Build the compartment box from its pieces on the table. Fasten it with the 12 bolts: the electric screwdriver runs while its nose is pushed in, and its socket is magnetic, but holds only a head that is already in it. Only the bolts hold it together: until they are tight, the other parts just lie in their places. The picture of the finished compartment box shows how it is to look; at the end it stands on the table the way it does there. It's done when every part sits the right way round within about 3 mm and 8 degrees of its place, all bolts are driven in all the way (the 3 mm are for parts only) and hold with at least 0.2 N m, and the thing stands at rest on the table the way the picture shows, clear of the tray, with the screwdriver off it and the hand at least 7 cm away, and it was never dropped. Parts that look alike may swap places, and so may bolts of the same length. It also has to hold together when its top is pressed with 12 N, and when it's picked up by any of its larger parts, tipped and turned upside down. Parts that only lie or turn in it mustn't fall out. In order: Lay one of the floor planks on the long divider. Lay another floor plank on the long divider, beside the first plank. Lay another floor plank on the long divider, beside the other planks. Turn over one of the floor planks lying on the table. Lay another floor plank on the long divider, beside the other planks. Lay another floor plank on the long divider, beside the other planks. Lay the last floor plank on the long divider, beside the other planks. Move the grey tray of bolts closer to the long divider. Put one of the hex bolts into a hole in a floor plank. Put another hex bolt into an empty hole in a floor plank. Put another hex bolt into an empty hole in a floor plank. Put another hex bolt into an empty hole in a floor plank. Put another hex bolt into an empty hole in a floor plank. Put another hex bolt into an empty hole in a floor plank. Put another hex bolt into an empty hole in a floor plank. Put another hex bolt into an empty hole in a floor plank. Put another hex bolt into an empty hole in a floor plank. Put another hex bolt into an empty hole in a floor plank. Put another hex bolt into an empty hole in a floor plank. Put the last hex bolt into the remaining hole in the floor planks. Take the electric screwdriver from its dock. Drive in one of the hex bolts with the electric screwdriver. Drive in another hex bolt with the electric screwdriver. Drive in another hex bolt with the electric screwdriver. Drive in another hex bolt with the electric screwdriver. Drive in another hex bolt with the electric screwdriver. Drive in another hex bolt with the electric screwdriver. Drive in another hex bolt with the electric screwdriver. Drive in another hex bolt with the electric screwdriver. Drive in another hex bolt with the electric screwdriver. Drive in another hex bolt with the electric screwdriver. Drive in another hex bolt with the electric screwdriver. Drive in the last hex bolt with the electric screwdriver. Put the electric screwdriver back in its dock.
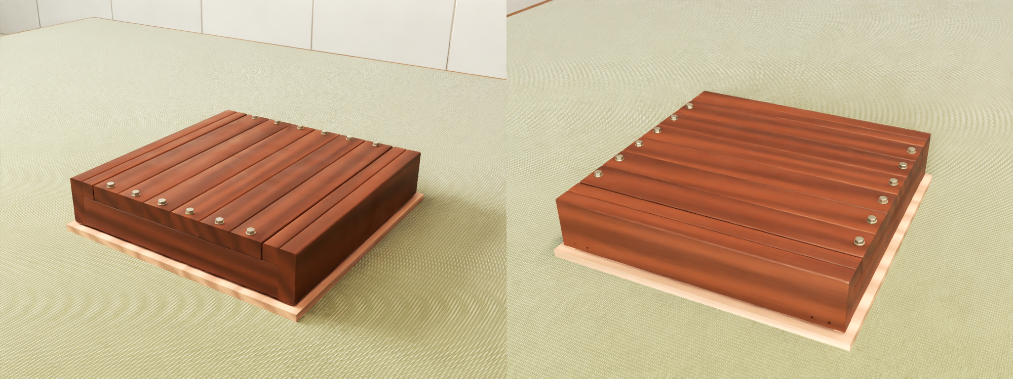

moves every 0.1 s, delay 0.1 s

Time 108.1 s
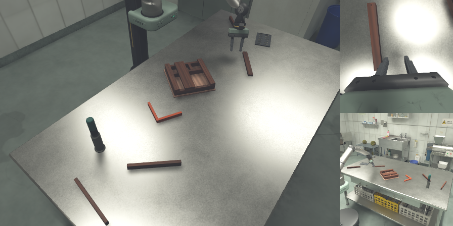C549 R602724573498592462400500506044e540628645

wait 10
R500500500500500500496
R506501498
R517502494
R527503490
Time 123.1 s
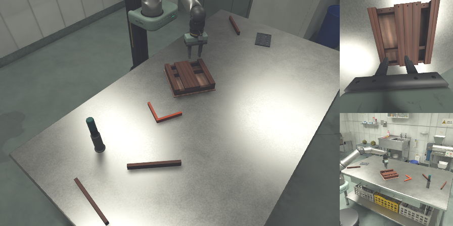C549 R536704534501600493402499478044e496620615

R519506546495501500500
R521507547494501500500
R520507546494501499500
R521507546494501499500
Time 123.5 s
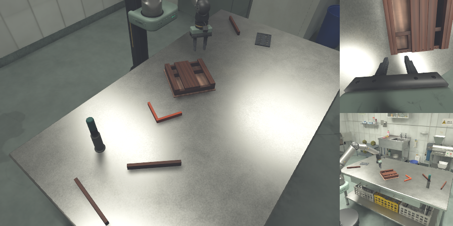C549 R544707551501599485402498479044e497610626

R522506546495501499500
R521506546495501499500
R520507545494501499500
R521507545494501499500
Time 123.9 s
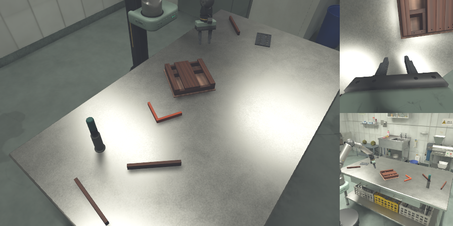C549 R553709572503597477402498481044e502601639

R521507545495502499500
R520507546495502500500
R521506546494501500500
R521507545494501499500
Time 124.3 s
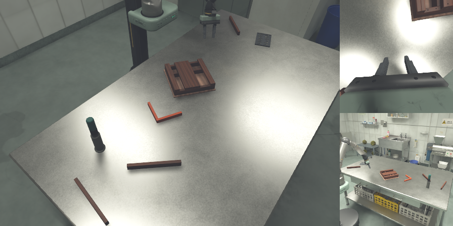C549 R562712592503595468401498483044e508598653

R520507545494501499500e513498527
R520507545494501499500
R521507545494501499500
R521507546494501499500
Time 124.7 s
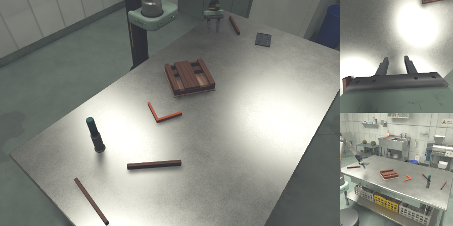C549 R572715612505591459401498485044e514597666

R520507546494501499500
R520507545495501499500
R520508545495502499500
R521508545494501499500
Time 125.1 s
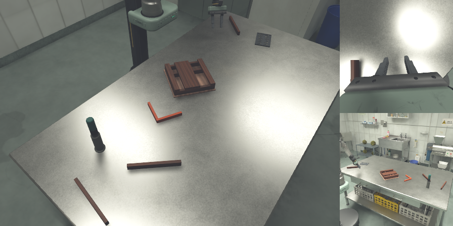C549 R581719632505587451401498487044e521599679

R521507546494501499500
R520507545494501498500
R519507545494501498500
R519507543495501499500
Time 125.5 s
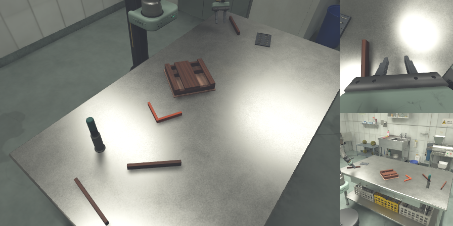C549 R591722655506581442401500489044e529605696

R516505535496501499500
R511504525497500499500
R506502513
hold
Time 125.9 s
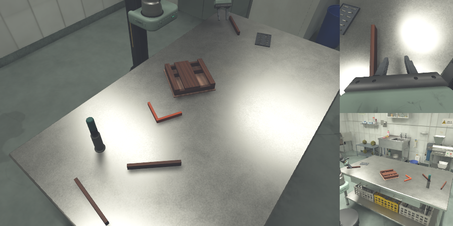C549 R596724666507578438401500489044e532609703

R500500500500500500500
hold
hold
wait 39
R508501498507500501500
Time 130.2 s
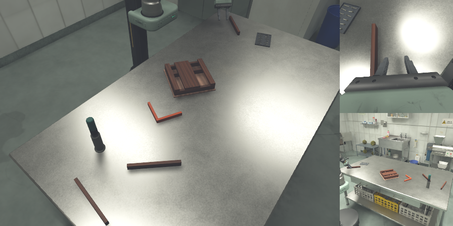C549 R596724666507578438401500489044e533610704

R518501497515500502500
R527501495522501503500
R532501496527500503500
R534501495529500502500e512512438
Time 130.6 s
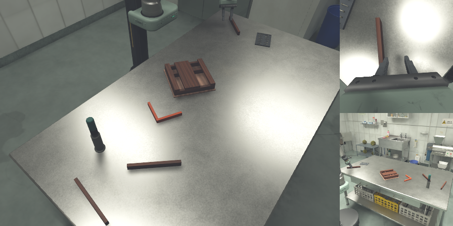C549 R605724665503591460400499490044e535610692

R533500495529500502500
R526503496523500502500
R517509498515500501500
R510510501507500500500
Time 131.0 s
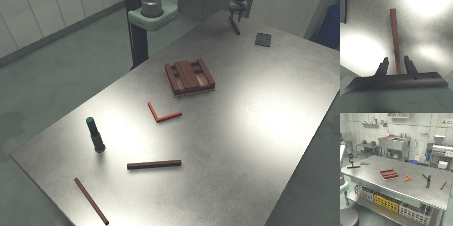C549 R617726663500600495400500490044e540617669

R507508501
R508504502
R509501501
R508494501
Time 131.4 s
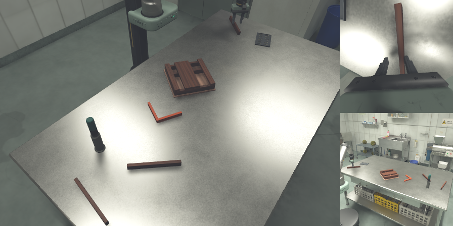C549 R621728663500600499400500490044e544622666

R506487503
R511485506
R518489511
R520495512
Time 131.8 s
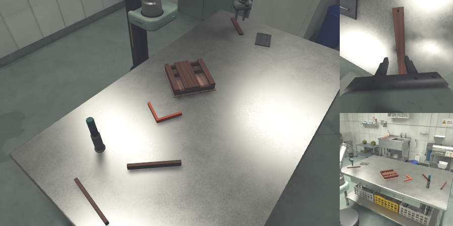C549 R627723666500600499400500490044e546624668

R517499511
R510501506
hold
R501500500
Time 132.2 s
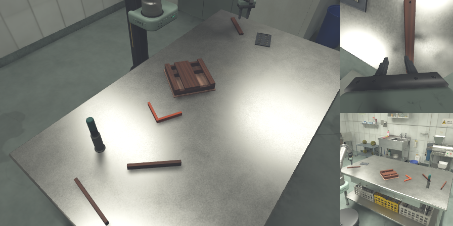C549 R631723669500600499400500490044e549627670

hold
hold
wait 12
R497501503496500500500
R493503508489500499500
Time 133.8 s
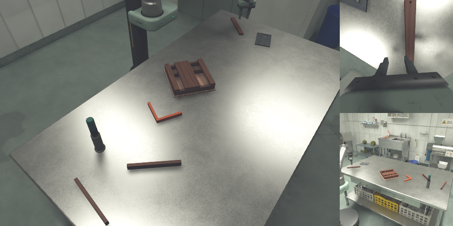C549 R631723669500600498400500491044e549627670

R490504514481500498500
R487504516476500498500
R485504518474499497500
R485503518473499497500
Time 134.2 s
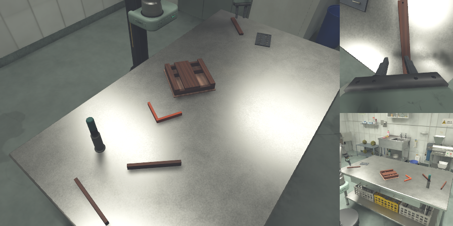C549 R627725675503595469400500490044e547623685

R485503518472500497500
R485503518472500497500
R487504516477500498500
R491507512483500498500
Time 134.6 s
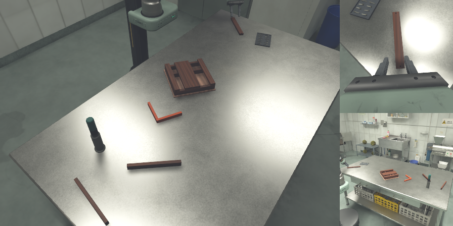C549 R620726683508575435401500489044e545625709

R495511506490500499500
R498514503496500500500e505511507
R500511500
R500505500499500500460
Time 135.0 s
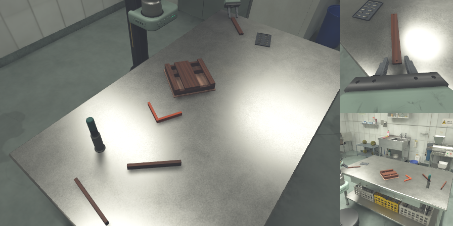C549 R618731686508567426401500489044e546632719

R499501501500499500460
R500499500500500500467
hold
R500500500500500500500
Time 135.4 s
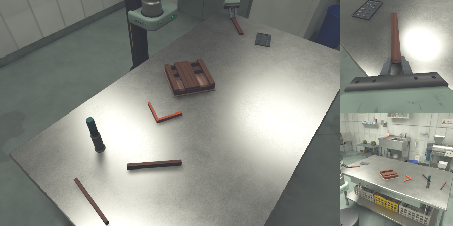C549 R618731686508566425401500489027e546633719

hold
R500500500
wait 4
R500496500501500500500
R500486500502500500500
